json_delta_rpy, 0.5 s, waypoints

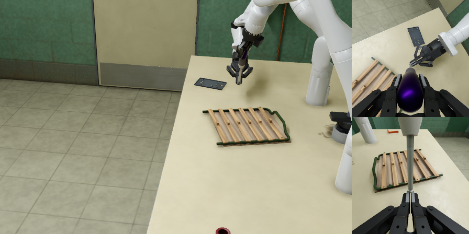R 439 -270 113, 0 84 -55, 100 0 0, 2. L 437 -176 285, 17 -47 -87, -57 -77 30, 36. Camera 543 1535 884, 9 -87 -48, -99 -12 3

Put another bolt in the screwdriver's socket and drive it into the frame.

{"right": {"position": {"x": 0.2, "y": -0.3, "z": 2.0}, "rotation": {"roll": 0.1, "pitch": 0.0, "yaw": 0.0}, "grip": 0.00}, "left": {"position": {"x": -0.2, "y": -0.8, "z": 0.4}, "rotation": {"roll": 1.3, "pitch": 6.9, "yaw": 18.2}, "grip": 0.00}}
